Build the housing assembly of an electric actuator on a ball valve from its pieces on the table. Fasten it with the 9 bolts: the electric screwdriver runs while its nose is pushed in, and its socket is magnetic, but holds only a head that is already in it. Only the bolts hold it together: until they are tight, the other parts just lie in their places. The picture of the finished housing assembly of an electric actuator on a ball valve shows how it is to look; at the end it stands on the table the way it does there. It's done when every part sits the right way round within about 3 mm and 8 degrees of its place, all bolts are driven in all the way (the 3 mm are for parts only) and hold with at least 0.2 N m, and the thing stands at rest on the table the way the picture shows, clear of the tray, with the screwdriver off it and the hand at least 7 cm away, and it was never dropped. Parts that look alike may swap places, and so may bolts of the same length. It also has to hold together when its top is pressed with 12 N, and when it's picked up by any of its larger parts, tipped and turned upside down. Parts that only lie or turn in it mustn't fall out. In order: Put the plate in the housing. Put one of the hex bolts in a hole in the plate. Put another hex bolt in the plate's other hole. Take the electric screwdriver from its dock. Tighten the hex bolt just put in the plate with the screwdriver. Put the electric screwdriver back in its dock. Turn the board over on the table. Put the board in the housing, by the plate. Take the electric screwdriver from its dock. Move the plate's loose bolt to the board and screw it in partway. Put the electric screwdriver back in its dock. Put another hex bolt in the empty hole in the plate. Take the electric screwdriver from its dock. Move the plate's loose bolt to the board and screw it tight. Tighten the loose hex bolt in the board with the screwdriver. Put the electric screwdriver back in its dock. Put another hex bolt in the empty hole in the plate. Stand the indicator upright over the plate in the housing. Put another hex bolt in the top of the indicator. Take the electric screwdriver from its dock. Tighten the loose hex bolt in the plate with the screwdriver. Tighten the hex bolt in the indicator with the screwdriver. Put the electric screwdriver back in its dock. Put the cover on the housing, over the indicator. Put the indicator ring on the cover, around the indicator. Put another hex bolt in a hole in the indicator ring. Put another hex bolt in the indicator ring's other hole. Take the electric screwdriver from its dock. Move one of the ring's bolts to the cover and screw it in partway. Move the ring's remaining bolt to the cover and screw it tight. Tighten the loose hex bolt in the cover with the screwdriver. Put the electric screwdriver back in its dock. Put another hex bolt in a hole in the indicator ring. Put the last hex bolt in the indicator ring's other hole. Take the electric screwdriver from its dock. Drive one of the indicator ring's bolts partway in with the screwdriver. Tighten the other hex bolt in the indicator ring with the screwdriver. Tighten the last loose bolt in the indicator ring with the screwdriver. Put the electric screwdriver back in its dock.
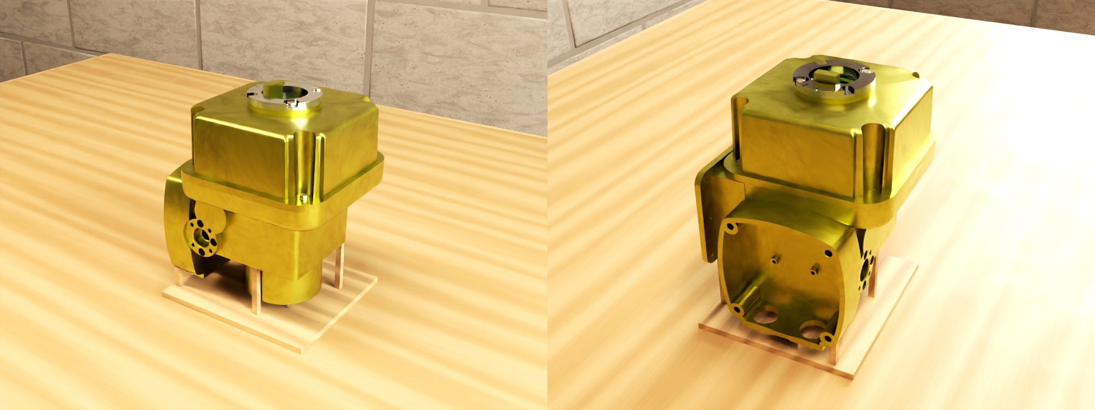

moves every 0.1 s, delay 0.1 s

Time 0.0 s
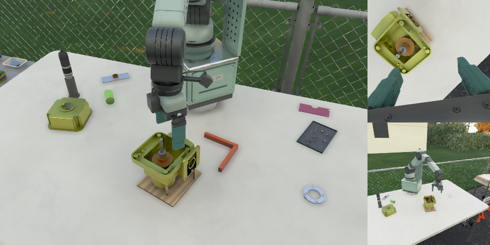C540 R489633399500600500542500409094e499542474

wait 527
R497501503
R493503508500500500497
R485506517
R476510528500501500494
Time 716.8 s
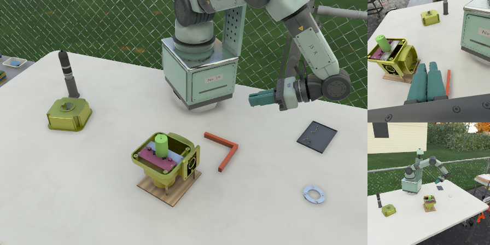C540 R545642446411540522524500597006e550564469

R449499476501484504500
R449500477500484503500
R448500477499484503500
R448500478499484503500
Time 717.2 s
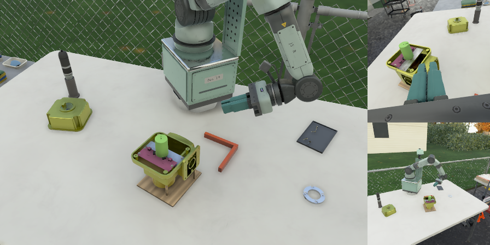C540 R523641436406534502502500600006e542558469

R448500478500484502500
R448500479500485502500
R447500478499484502500
R450501477499484502500
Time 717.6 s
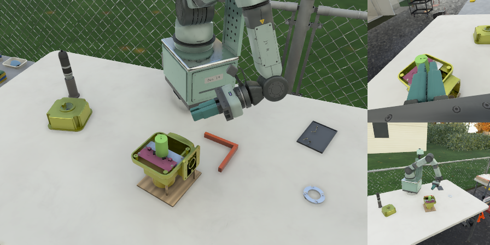C540 R501641427407530482481500598006e533552469

R453501477499485502500
R462503481499488502500
R471505485499490501500
R482508490499493501500
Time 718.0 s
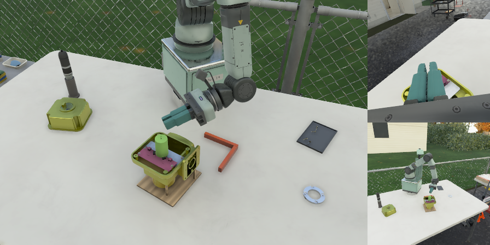C540 R483642419411527463462500592006e524550468

R493511496
R498510499500499500500
R499505500
hold
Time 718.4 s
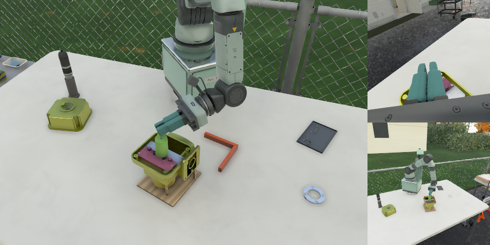C540 R480646417413527459458500591006e522553466

hold
hold
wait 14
R500502500
R500504500
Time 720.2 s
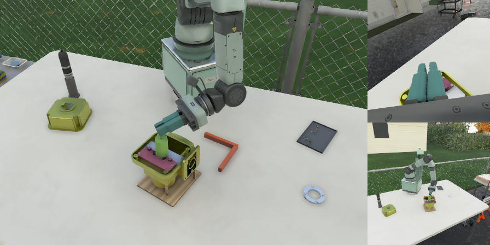C540 R479646417413527459458500591006e522553466

R500505500
R500504500
R500503500
hold
